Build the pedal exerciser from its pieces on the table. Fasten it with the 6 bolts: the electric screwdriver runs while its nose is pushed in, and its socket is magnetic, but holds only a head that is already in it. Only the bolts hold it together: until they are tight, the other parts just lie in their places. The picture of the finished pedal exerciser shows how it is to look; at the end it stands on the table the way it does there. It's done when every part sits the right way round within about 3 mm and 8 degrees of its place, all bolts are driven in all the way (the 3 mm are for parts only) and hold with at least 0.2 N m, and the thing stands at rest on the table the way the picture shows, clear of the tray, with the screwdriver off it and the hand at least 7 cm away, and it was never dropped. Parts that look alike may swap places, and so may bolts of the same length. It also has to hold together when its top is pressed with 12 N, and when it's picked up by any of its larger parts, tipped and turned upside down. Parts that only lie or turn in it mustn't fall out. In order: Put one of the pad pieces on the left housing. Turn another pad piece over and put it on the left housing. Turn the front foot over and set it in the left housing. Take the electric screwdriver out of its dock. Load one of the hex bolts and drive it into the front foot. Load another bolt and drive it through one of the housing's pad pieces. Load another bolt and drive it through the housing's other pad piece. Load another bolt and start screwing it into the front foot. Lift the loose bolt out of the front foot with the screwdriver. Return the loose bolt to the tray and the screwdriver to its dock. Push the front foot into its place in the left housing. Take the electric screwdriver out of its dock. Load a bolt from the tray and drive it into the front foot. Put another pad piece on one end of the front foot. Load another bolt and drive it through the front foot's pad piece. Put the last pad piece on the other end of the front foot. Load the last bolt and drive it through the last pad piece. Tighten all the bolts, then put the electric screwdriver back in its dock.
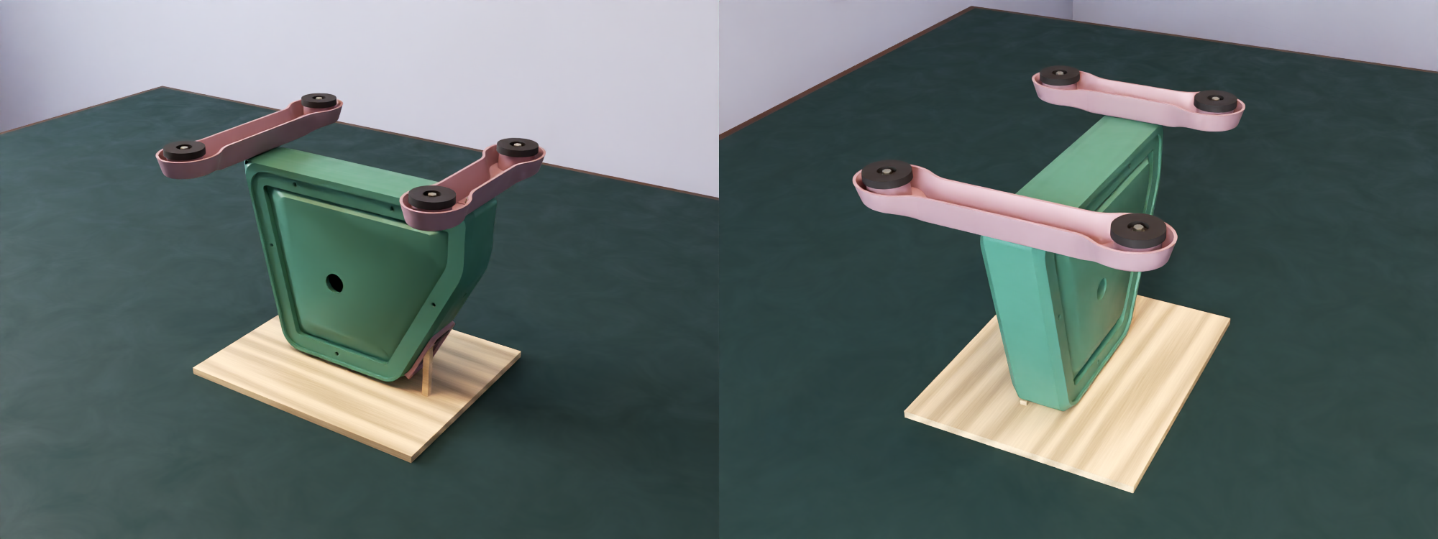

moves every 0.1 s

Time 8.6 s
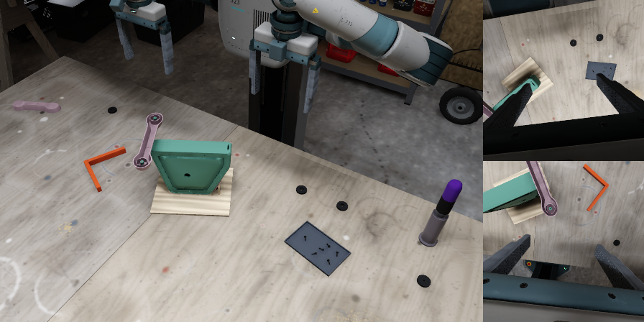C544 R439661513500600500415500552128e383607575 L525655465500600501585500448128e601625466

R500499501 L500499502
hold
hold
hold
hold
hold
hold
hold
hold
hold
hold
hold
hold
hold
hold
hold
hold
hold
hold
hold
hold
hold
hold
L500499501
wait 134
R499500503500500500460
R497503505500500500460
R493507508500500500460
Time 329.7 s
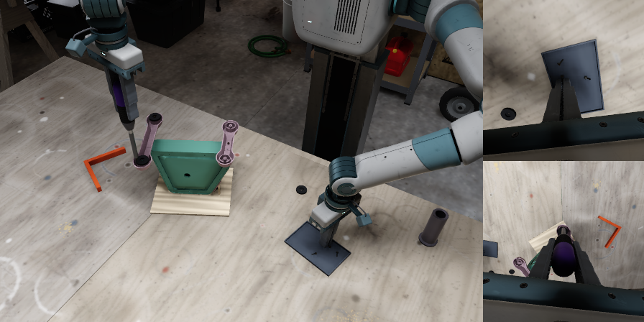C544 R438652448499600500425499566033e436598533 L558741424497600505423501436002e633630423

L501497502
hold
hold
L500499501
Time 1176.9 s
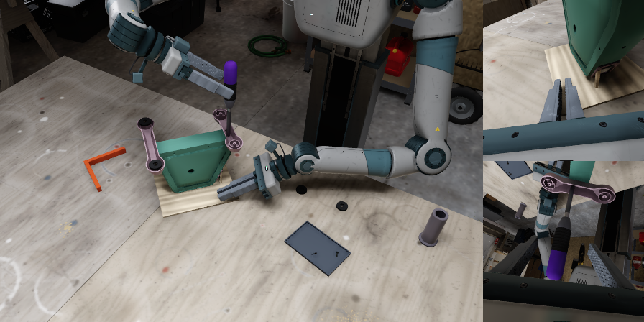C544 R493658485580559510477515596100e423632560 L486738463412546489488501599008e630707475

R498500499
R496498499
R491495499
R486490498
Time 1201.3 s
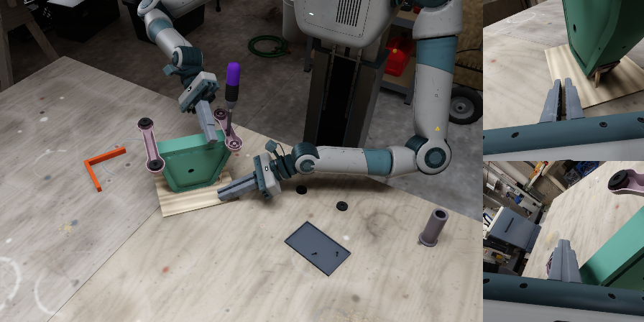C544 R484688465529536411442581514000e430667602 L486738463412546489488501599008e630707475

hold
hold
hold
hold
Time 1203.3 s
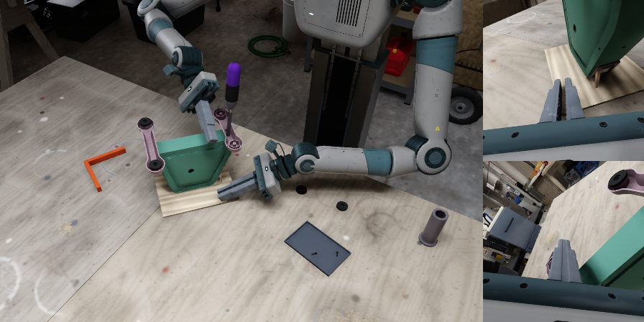C544 R484688465529536411442581514000e430667602 L486738463412546489488501599008e630707475

hold
hold
hold
hold
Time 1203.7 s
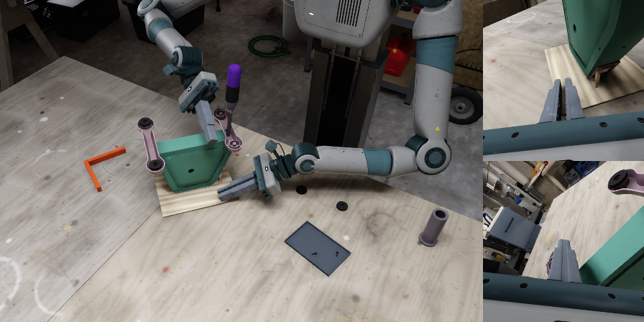C544 R484688465530536411442581514000e430667602 L486738463412546489488501599008e630707475

hold
hold
hold
hold
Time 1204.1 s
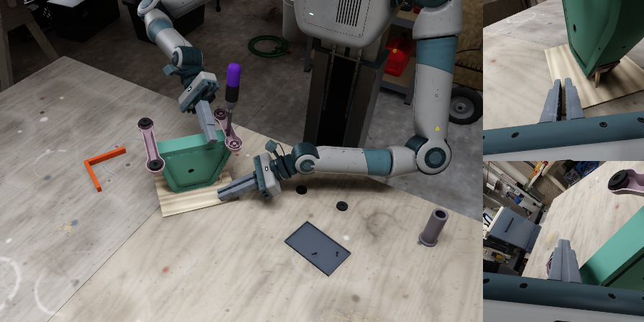C544 R484688465529536411442581514000e430667602 L486738463412546489488501599008e630707475

hold
hold
hold
hold
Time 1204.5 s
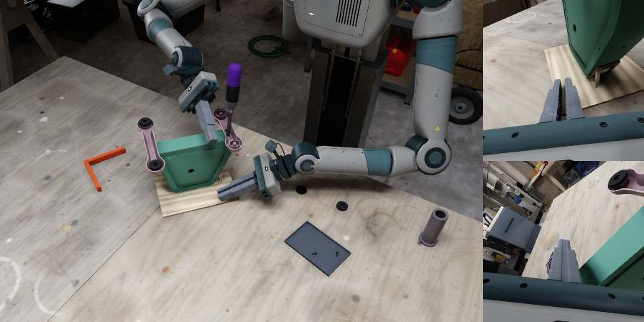C544 R484688465529536411442581514000e430667602 L486738463412546489488501599008e630707475

hold
hold
hold
hold
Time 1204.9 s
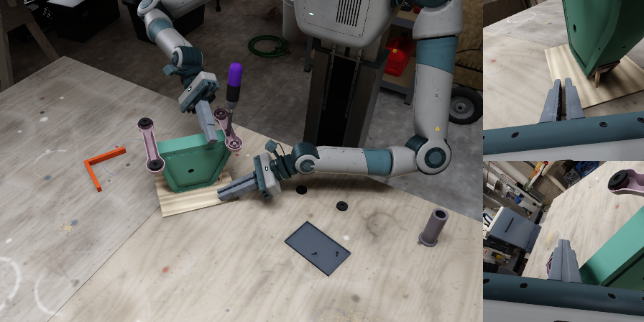C544 R484688465529536411442581514000e430667602 L486738463412546489488501599008e630707475

hold
hold
hold
hold
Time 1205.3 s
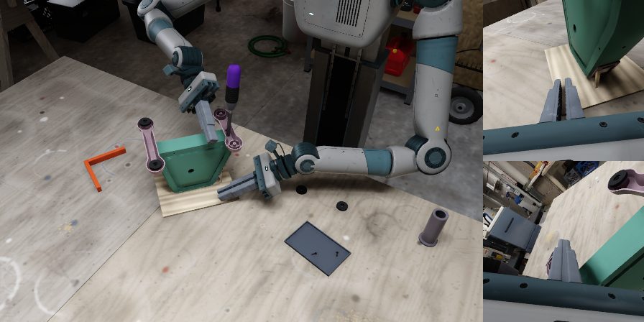C544 R484688465529536411442581514000e430667602 L486738463412546489488501599008e630707475

hold
hold
hold
hold
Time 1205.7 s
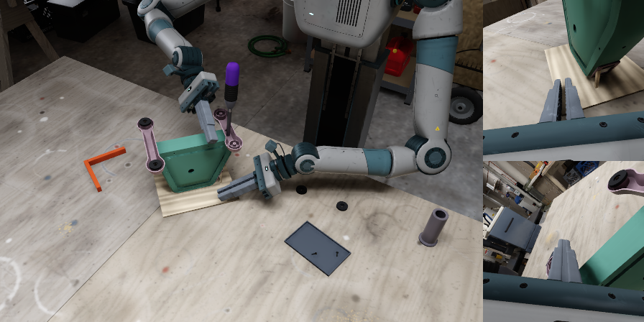C544 R484688465529536411442581514000e430667602 L486738463412546489488501599008e630707475

hold
hold
hold
hold
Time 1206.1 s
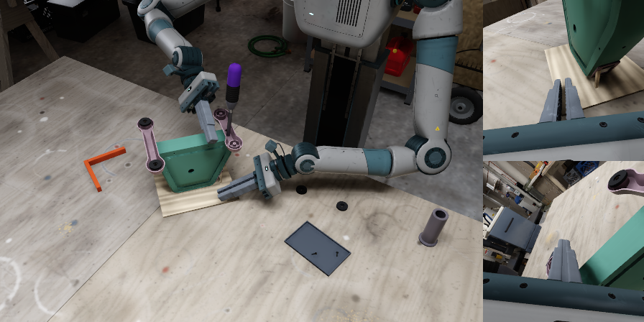C544 R484688465529536411442581514000e430667602 L486738463412546489488501599008e630707475

hold
hold
hold
hold
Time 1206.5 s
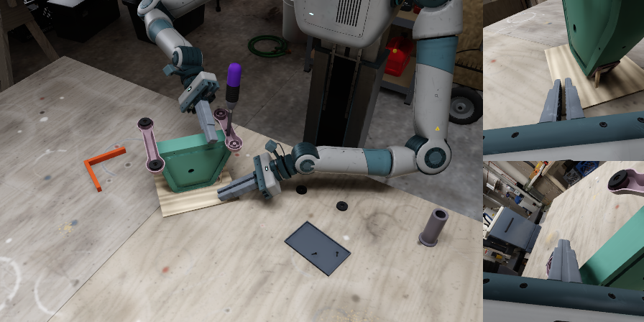C544 R484688465529536411442581514000e430667602 L486738463412546489488501599008e630707475

hold
hold
hold
hold
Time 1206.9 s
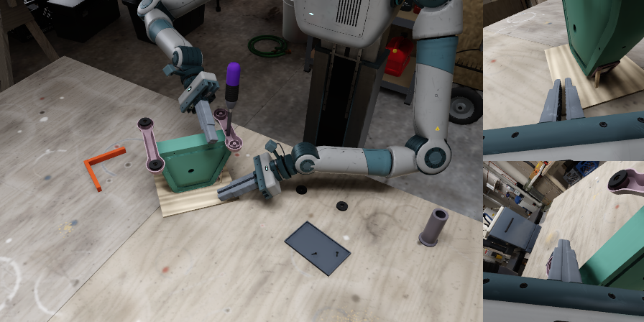C544 R484688465529536411442581514000e430667602 L486738463412546489488501599008e630707475

hold
hold
hold
hold
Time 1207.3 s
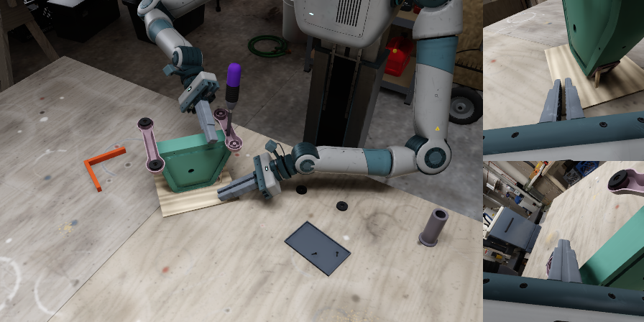C544 R484688465529536411442581514000e430667602 L486738463412546489488501599008e630707475

hold
hold
hold
hold
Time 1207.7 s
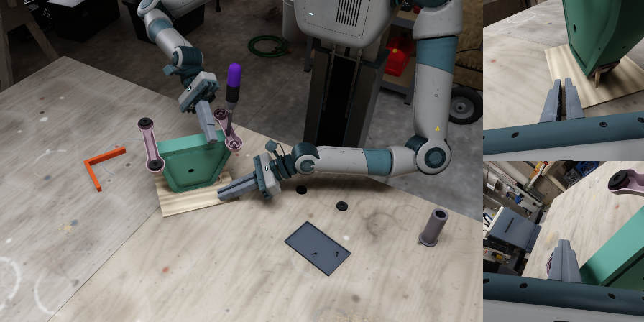C544 R484688465529536411442581514000e430667602 L486738463412546489488501599008e630707475

hold
hold
hold
hold
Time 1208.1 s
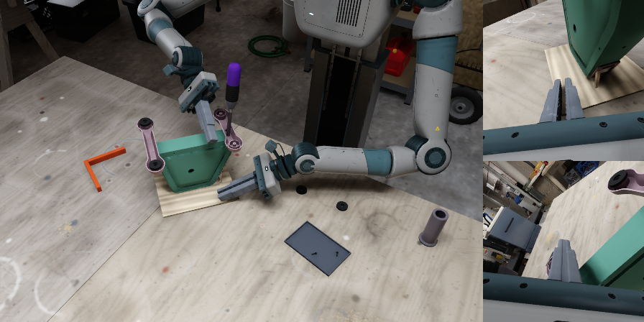C544 R484688465529536411442581514000e430667602 L486738463412546489488501599008e630707475

hold
hold
hold
hold
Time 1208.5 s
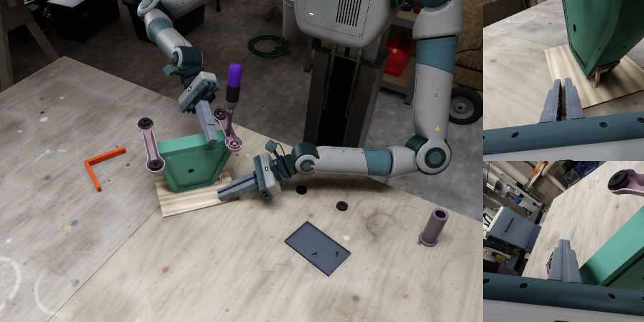C544 R484688465529536411442581514000e430667602 L486738463412546489488501599008e630707475

hold
hold
hold
hold
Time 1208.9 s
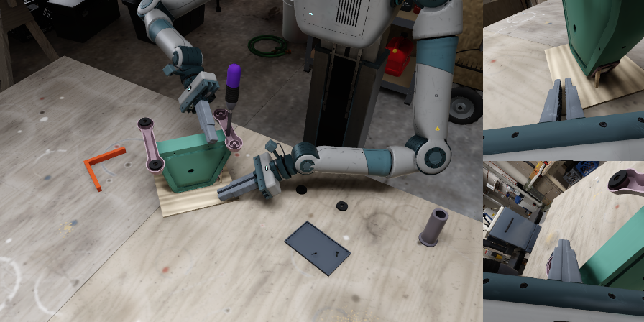C544 R484688465529536411442581514000e430667602 L486738463412546489488501599008e630707475

hold
hold
hold
hold
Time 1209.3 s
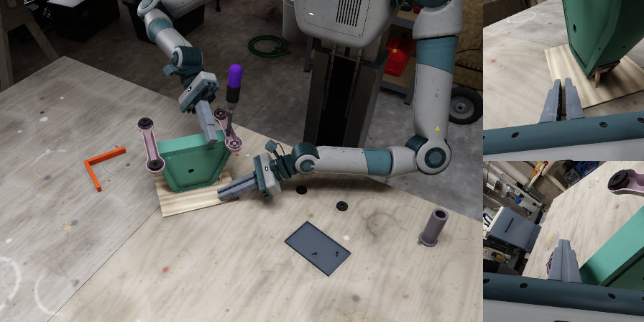C544 R484688465529536411442581514000e430667602 L486738463412546489488501599008e630707475

hold
hold
hold
hold
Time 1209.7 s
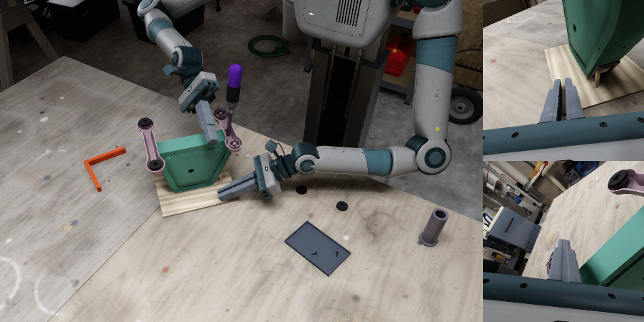C544 R484688465529536411442581514000e430667602 L486738463412546489488501599008e630707475

hold
hold
hold
hold
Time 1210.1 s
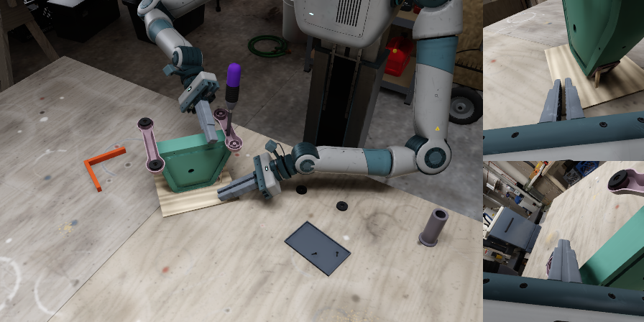C544 R484688465529536411442581514000e430667602 L486738463412546489488501599008e630707475

hold
hold
hold
hold
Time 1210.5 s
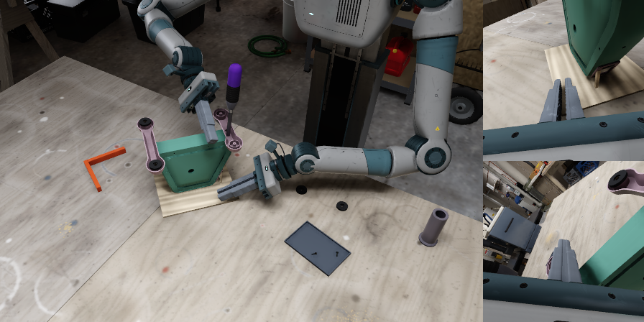C544 R484688465529536411442581514000e430667602 L486738463412546489488501599008e630707475

hold
hold
hold
hold
